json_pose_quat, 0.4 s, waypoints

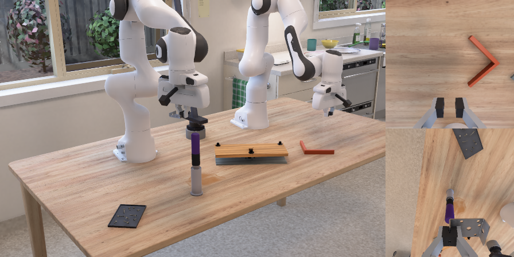R 532 -437 328, 1 -1 -100, -96 -28 -1, 0. L 499 399 160, 0 0 -100, 0 -100 0, 16. Camera 1763 -1279 768, -77 55 -31, 59 81 -2
{"right": {"position": [0.532, -0.437, 0.328], "rotation": [0.001, 0.801, -0.599, 0.007], "gripper": 0.000}, "left": {"position": [0.499, 0.399, 0.160], "rotation": [0.000, 1.000, 0.000, -0.002], "gripper": 0.016}}

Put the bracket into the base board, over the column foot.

{"right": {"position": [0.504, -0.357, 0.352], "rotation": [0.002, 0.900, -0.435, 0.003]}}
